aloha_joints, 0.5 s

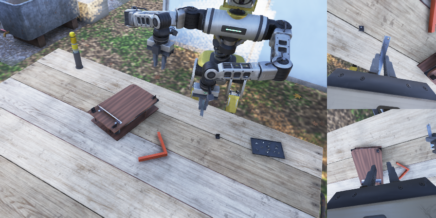R joints 90 69 -68 116 -80 109 65, 369 -306 290, 1 0 -100, 29 96 0, 30. L joints 85 0 -92 78 -95 88 80, 424 -74 138, 0 2 -100, 3 -100 -2, 13. Torso joints 397. Base. Camera 1282 -107 921, -70 -13 -70, -23 97 6
[1.480, -0.004, -1.605, 1.360, -1.653, 1.535, 1.401, 0.12, 1.577, 1.208, -1.193, 2.019, -1.401, 1.909, 1.131, 0.27, 0.397, 0.000, 0.000, 0.000]

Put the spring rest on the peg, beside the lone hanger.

[1.480, 0.062, -1.605, 1.421, -1.655, 1.534, 1.443, 0.03, 1.577, 1.134, -1.198, 1.984, -1.416, 1.908, 1.121, 0.27, 0.397, 0.000, 0.000, -0.175]
